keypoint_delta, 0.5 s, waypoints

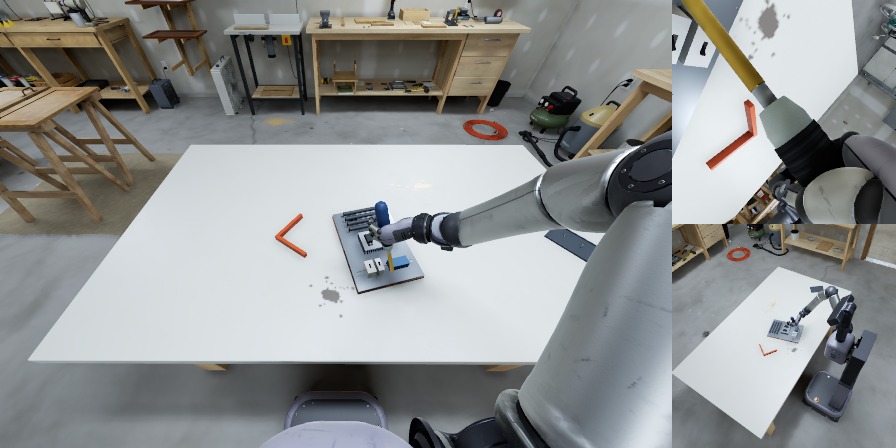R 110 454 391, -31 37 87, -85 30 -43, 0, tips 14 55 98, 17 60 105, 4 33 102, -10 44 100. Base. Head 0 50. Camera 1406, 0 76 65, 100 0 0

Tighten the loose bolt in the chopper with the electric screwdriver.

R498510555488447510486443512t500510494i499493498m500496497r500501501 B500500500
